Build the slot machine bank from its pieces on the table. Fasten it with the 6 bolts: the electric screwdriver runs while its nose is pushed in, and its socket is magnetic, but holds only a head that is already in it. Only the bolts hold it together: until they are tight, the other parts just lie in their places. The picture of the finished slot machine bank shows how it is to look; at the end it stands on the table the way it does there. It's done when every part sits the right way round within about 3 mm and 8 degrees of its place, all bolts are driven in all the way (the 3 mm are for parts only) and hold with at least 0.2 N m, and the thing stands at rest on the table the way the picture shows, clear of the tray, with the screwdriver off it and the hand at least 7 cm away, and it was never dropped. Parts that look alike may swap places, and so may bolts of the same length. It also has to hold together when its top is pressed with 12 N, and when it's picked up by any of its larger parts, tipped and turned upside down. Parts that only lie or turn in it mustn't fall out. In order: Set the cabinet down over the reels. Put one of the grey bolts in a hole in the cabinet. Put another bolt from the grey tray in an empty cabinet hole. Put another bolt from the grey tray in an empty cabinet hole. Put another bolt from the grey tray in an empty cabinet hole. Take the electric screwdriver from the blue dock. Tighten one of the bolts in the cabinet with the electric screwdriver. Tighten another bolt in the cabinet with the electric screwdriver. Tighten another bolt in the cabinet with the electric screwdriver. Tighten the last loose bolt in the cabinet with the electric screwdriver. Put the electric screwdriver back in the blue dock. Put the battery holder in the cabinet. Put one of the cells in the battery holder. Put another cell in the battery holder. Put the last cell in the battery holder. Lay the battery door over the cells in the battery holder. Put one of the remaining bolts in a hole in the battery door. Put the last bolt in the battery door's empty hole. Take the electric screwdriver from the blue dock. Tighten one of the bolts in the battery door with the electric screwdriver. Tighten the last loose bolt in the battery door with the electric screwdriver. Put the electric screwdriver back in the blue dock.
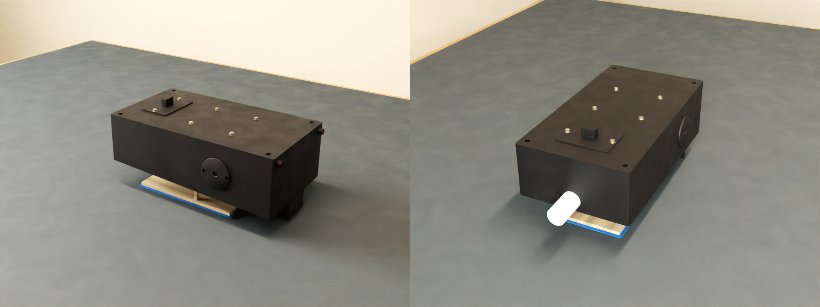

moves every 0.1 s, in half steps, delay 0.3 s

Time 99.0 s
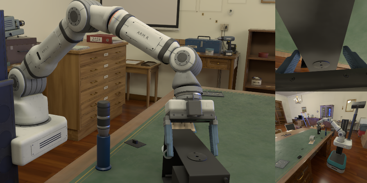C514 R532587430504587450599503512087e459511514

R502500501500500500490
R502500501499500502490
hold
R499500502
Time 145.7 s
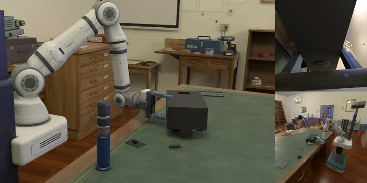C514 R536599572581500441500400500079e468509597

hold
hold
R500500500
hold
R500500500
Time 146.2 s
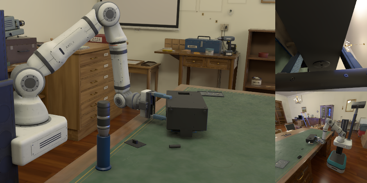C514 R535600571581500441500400500079e468510597

R500498500
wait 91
R500500500500500500514
hold
hold
hold
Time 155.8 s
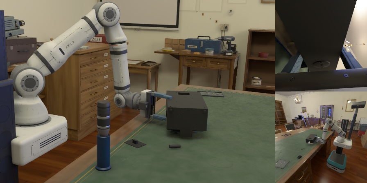C514 R536600571581500441500400500079e468510597

hold
hold
hold
hold
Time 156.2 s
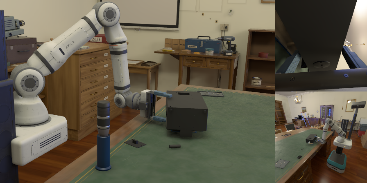C514 R536600572581500441500400500093e468510597

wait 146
R496500502
R482498509
R464496521
R443492536
R436488541504504501500
R451478529513514499500
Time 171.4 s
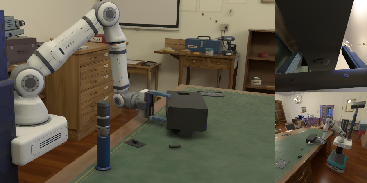C514 R533600573580500441500400500093e468510598

R474474513522522496500
R488478504528524495500
R490484500528526498500
R492486502528526498500
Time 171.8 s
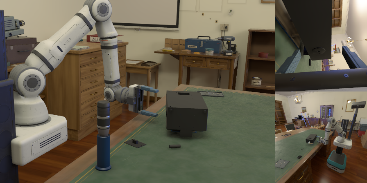C514 R522596580577503436499400494093e460506605

R493486500528524498500
R492486497527524496500
R492488497528526495500
R496488499528526495500
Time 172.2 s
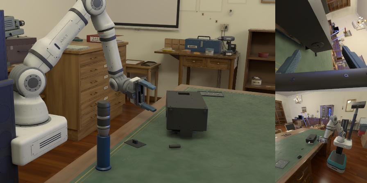C514 R520593581563517424492405471093e452498603

R498488499528524498500
R497488498528524498500
R496490499527526496500
R494490501527526496500
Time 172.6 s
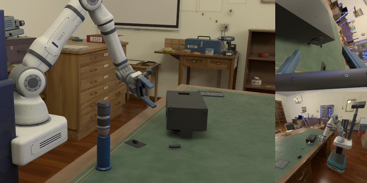C514 R519590580550529419482411457093e449495600

R494490501528524498500
R497488501528524498500
R499488502527524496500
R498488503527524496500
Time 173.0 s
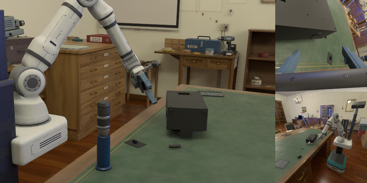C514 R518588580536545418471422444093e447491596

R498488503527526496500
R498488503527526496500
R501488506528524498500
R499486504529524496500
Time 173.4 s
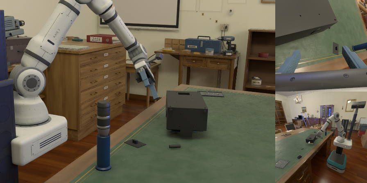C514 R517586581524560424458436436093e444488592

R501488503527524496500
R501490506527524496500
R503490507527526496500
R504488508529526496500
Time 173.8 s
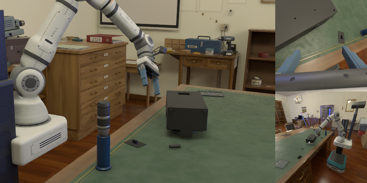C514 R517583582513574434444451434093e442486587

R507490507528524498500
R507490507527524496500
R507490507527524496500
R509490508527524496500
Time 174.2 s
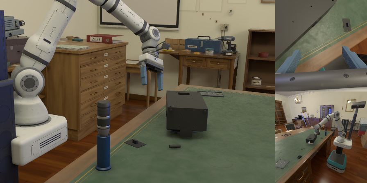C514 R518581583504586449430466437093e441484583

R509492508528524498500
R512492508529526496500
R513490509528526495500
R515490510527524496500
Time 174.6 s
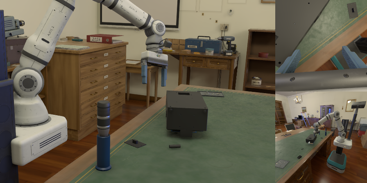C514 R520579585499594467419480445093e441483579

R516492511526522498500
R516490511524520497500
R516490511519518496500
R519488511514512497500
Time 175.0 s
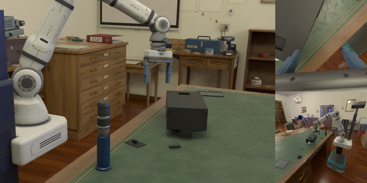C514 R523577587498599489408494460093e441483574

R519490508508506498500
hold
hold
hold
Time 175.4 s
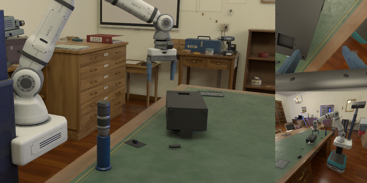C514 R527575589500600500405500469093e441483573

hold
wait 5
B503500500
B508500500
B513500499
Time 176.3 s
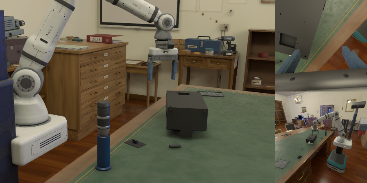C514 R527575589500600500405500469093e442483573

R502500501 B518500499
B524500499
R503500499 B529500498
R501500498500502500500 B533500498
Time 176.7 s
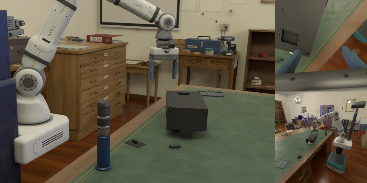C514 R529575593500600501405500469093e443483575

B538500497
R501500498 B542500497
R503500499 B545500496
R501500496 B549499495
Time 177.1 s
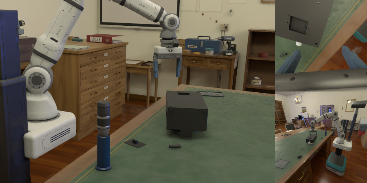C514 R535574606500600501405501470093e450483590

B552499494
B554499496
B555499496
R500498500 B556499497
